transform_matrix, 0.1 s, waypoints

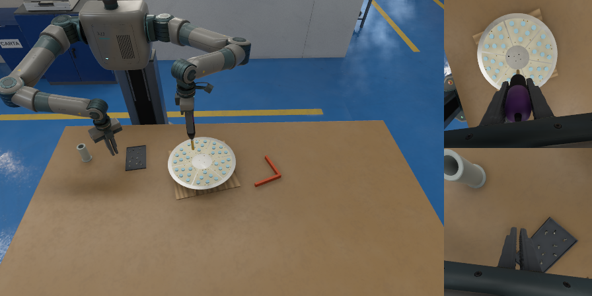R 543 -11 57, 0 -1 -100, -62 79 0, 7. L 609 368 269, 1 1 -100, 100 0 1, 35. Base. Camera 1496 467 1109, -67 2 -74, 3 100 0
right matrix: -0.787 -0.617 -0.003 0.543 -0.617 0.787 -0.008 -0.011 0.007 -0.005 -1.000 0.057; gripper: 0.007
left matrix: -0.004 1.000 0.006 0.609 1.000 0.004 0.006 0.368 0.005 0.006 -1.000 0.269; gripper: 0.035
base: 0.000 0.000 0.000

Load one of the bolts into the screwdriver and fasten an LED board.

right matrix: -0.858 -0.513 -0.004 0.515 -0.513 0.858 0.000 0.054 0.004 0.002 -1.000 0.031; gripper: 0.008
left matrix: -0.009 1.000 0.002 0.609 1.000 0.009 0.006 0.368 0.006 0.002 -1.000 0.271; gripper: 0.000
